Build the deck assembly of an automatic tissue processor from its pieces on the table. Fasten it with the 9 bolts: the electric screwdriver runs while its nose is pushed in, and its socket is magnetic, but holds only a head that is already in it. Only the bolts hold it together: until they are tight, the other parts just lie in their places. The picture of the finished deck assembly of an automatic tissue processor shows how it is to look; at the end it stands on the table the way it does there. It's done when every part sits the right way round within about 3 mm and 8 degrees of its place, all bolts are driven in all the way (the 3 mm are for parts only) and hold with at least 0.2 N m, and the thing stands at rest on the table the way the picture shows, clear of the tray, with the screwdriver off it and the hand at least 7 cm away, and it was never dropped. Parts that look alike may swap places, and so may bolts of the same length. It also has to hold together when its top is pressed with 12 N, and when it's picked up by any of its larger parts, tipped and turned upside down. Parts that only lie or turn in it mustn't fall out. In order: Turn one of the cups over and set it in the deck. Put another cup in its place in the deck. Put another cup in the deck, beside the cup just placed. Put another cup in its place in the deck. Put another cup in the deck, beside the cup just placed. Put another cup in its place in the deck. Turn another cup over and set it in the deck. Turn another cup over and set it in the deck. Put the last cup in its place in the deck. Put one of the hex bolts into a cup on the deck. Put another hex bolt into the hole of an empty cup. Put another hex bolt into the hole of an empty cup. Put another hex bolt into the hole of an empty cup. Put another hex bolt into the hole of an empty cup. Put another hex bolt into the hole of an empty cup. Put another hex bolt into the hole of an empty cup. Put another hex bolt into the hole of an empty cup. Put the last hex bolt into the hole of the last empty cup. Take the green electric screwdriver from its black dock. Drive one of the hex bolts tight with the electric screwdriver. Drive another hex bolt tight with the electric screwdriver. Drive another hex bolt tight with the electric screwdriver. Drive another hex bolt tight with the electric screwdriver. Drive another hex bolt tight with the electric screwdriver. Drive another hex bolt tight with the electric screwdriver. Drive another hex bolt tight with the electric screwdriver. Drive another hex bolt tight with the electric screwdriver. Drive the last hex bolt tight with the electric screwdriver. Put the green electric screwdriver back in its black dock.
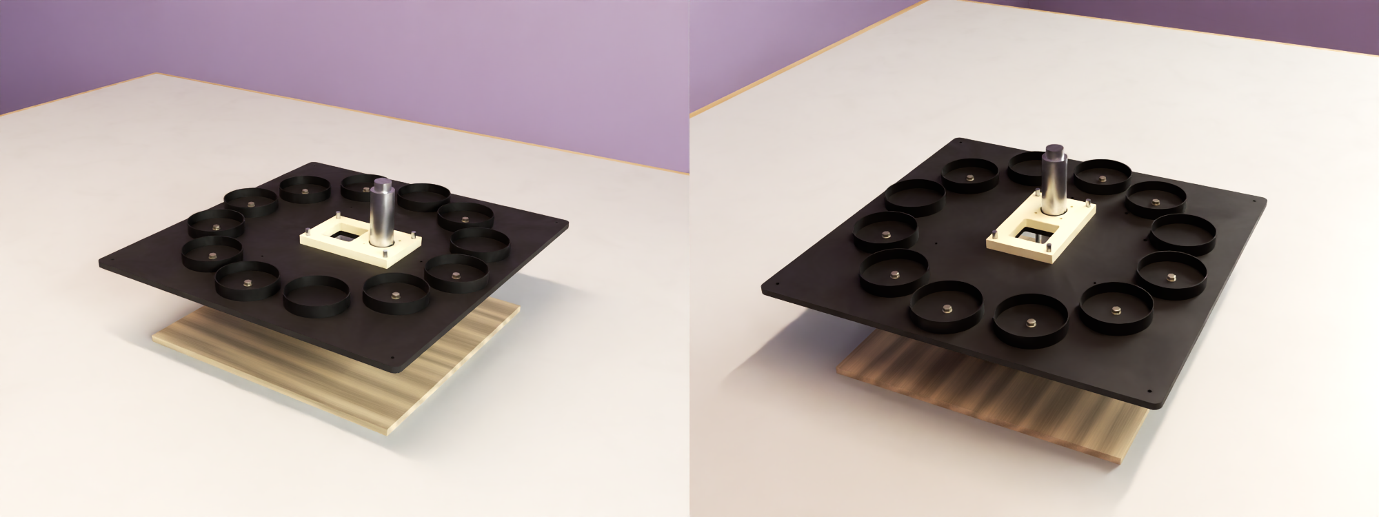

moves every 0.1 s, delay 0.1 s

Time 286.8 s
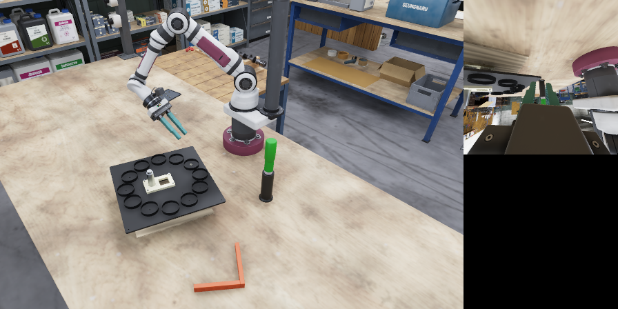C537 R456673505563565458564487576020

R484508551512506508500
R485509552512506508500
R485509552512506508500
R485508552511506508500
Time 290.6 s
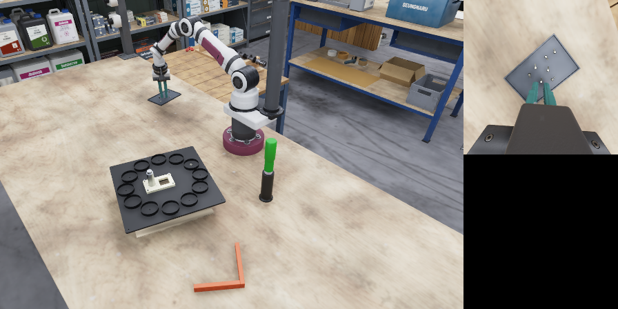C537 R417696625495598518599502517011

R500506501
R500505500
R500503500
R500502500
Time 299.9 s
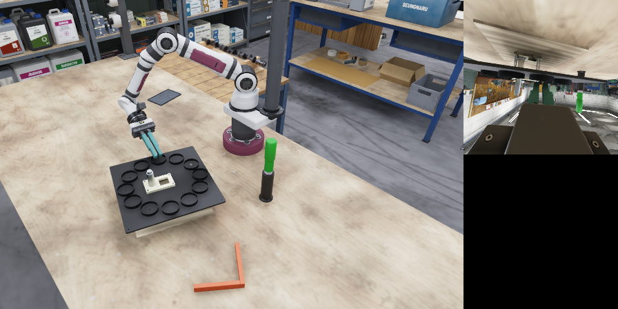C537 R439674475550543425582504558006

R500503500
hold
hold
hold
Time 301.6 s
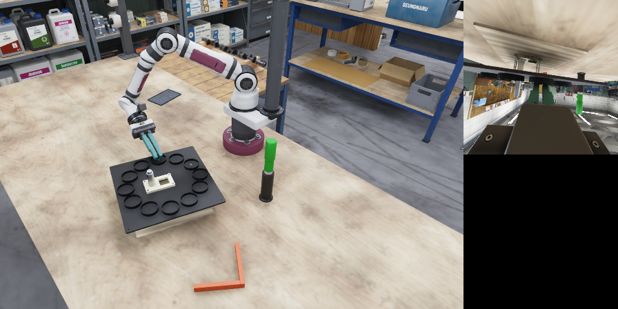C537 R439676475550545426582505558006

R500501500
hold
R500501500498500500500
R500501500497500501500
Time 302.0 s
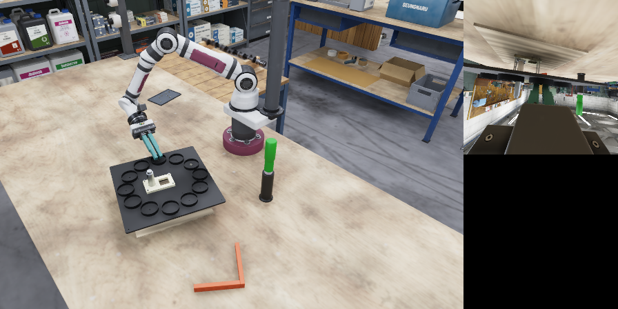C537 R439676475550545426582505558006

R500501500
R500501500
R500502500
R500502500
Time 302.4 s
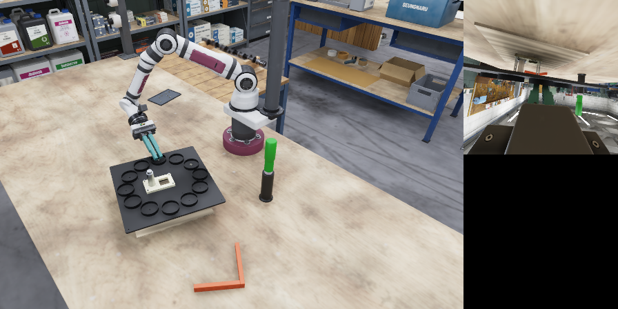C537 R439676475549543425582507557006

hold
hold
hold
hold
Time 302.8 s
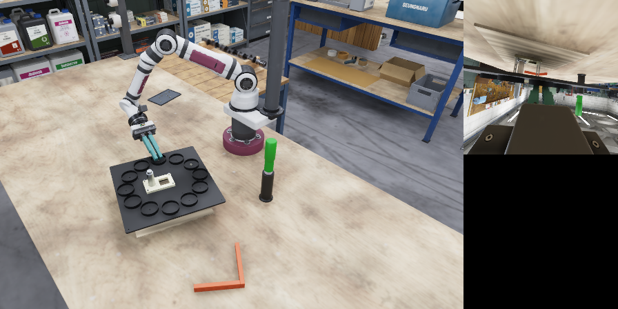C537 R439677475549543425582507557006

hold
hold
hold
hold
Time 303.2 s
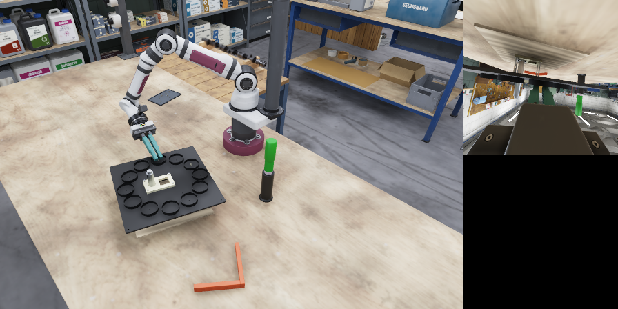C537 R439677475549543425582507557006

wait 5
R500500500500500500514
R500500500500500500506
hold
R500500500
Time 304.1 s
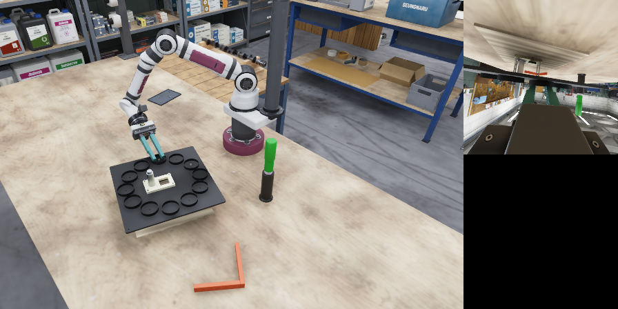C537 R439677475549543425582507557020

hold
hold
hold
hold
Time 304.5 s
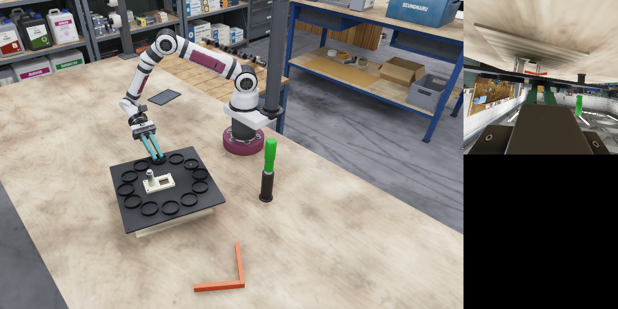C537 R439677475549543425582507557012

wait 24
R500498500
R500496501
R500491503
R500488508502502500508
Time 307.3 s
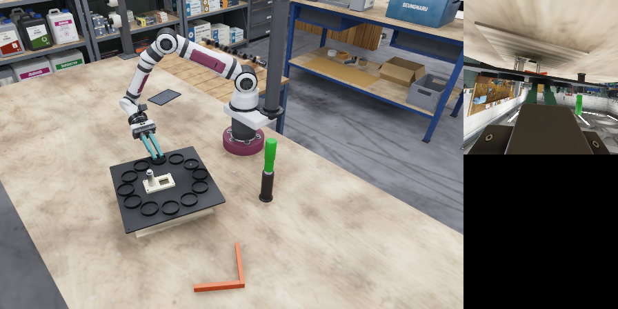C537 R439676475549543425582507557012

R498487519505504500500
R496489531508506500500
R495496543511508500500
R495503550513509500500
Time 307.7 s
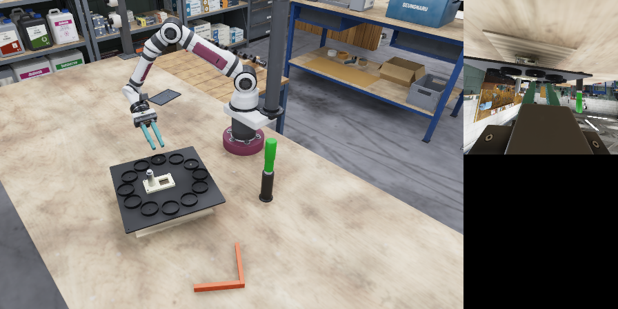C537 R438671486543550425586502551020

R495506553514510499500
R496507553515510499500
R496508553515509499500
R495509553515509500500
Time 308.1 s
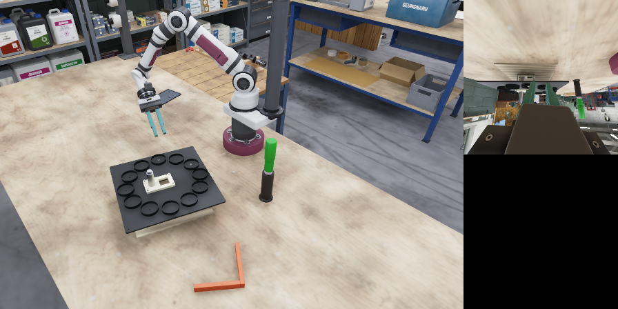C537 R435673509532565431593493537020

R494509554515510500500
R494509555515510499500
R494510555515510499500
R494511554515510500500
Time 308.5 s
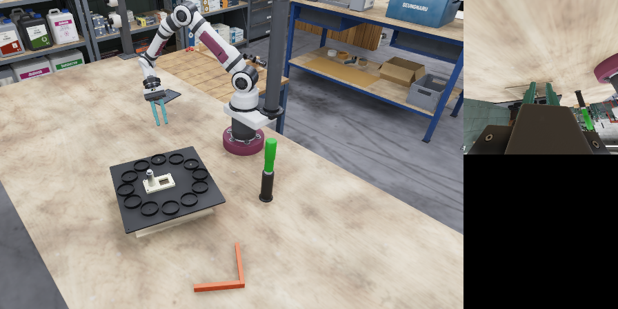C537 R433677532523578441597486520020

R494510554515510500500
R494509554515510500500
R493510554516510500500
R492510554516510500500
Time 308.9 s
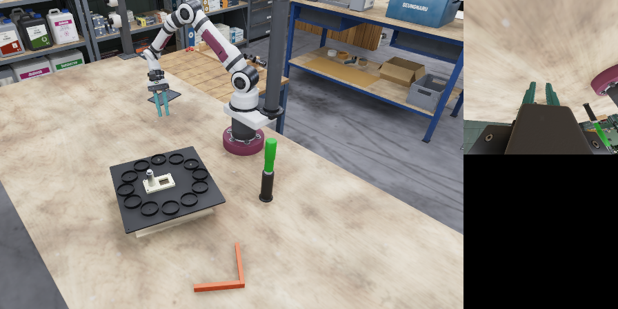C537 R430681555515588455599484502020

R493508555515510500500
R494507555515510500500
R495508555516510500500
R494509554516511500500
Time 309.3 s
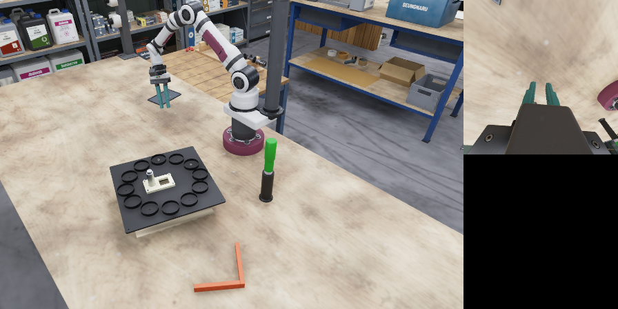C537 R427683575510595471598485485020

R493508553515511500500
R493508554515510500500
R494508554515510500500
R494508554516510500500
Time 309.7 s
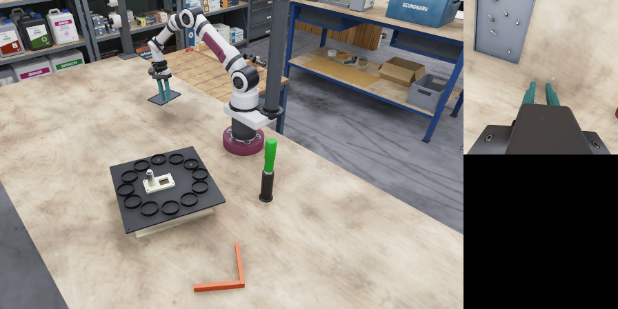C537 R424687601508599492593490465020

R494508554516511500500
R495509550514510500500
R495512539512507500500
R496513528509505501500
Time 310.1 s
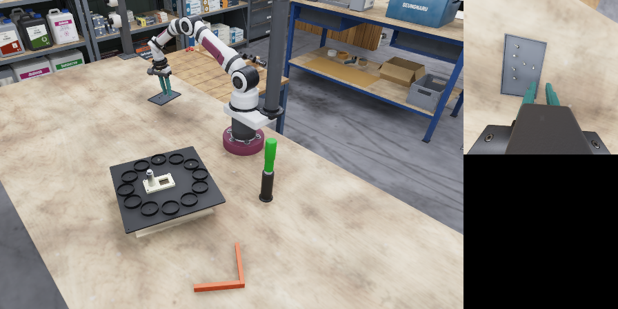C537 R422691623509599510587497451020

R498510516505503501500
R499507507503501500500
hold
hold
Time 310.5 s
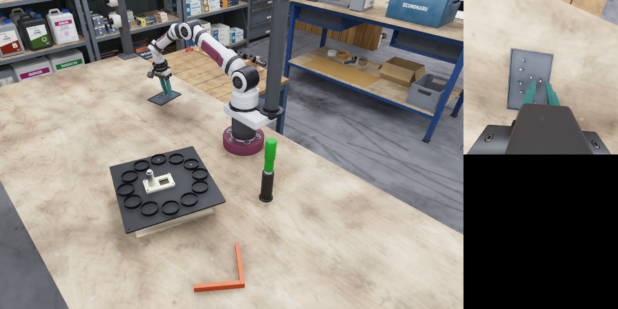C537 R422695628509598516585501447020

hold
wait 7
R500501500500500500494
R500503500500501500500
R500505501500502500500
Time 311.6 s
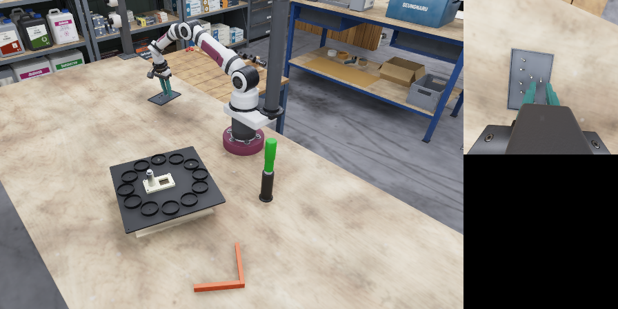C537 R421695628509598516585501447020

R500507501500502501496
R500507501500502501500
R500506501
R500505500
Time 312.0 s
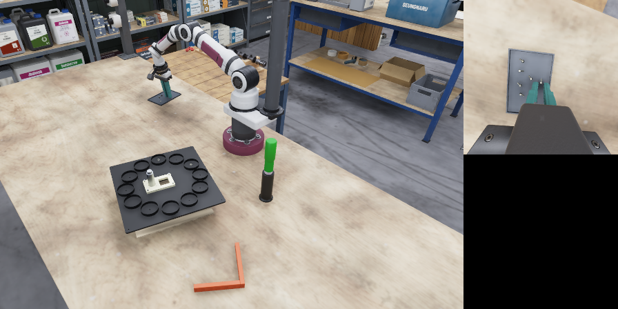C537 R422698629509598516583502445011

R500504500
hold
R500501500
R500501500500500500497
R500501500500500500504
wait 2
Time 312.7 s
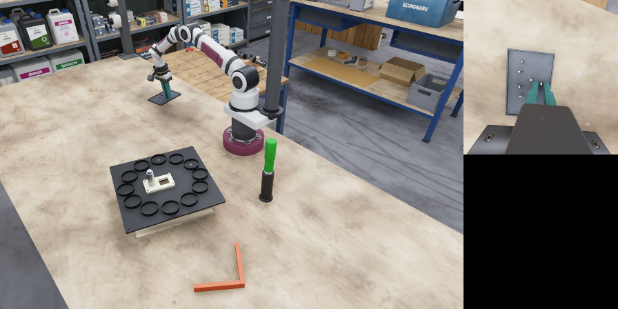C537 R421699629509598516583502445011

hold
hold
R500501500500500500504
hold
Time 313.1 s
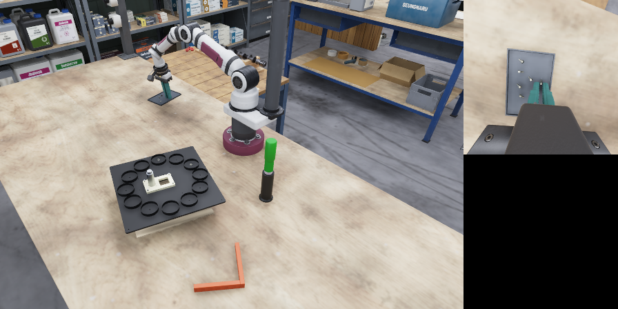C537 R421699629509598516583502445006

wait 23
R500500499
R500499499
R500495497
R502491492499499500500
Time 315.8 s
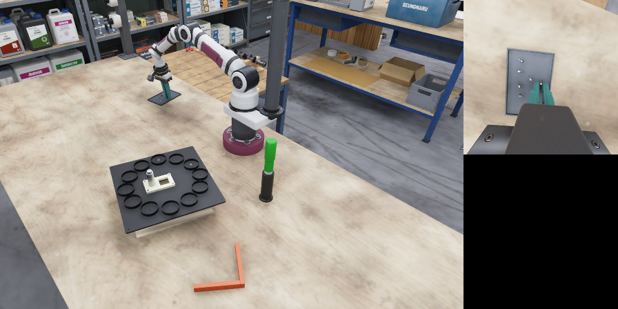C537 R421699629509598516583502445006

R505488481496497500500
R508488470493496500500
R512489459491495500500
R515490453489493500500
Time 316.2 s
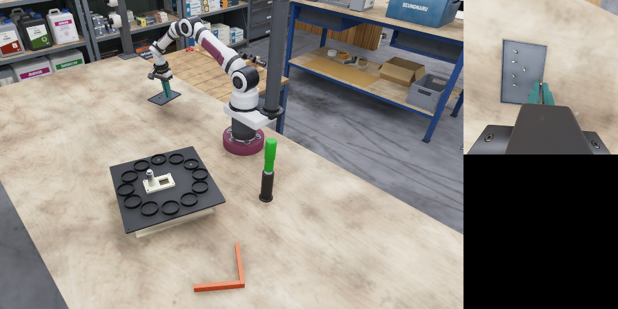C537 R423695621507599512585500448006

R516490450488493500500
R515490449488493500500
R515490449488493500500
R516490449488493500500
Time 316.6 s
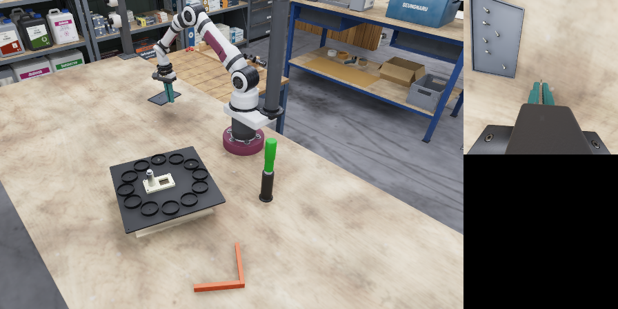C537 R430690600506600498590494458006

R517490449488493499500
R516490450487493499500
R515491449487493500500
R514491449488493501500
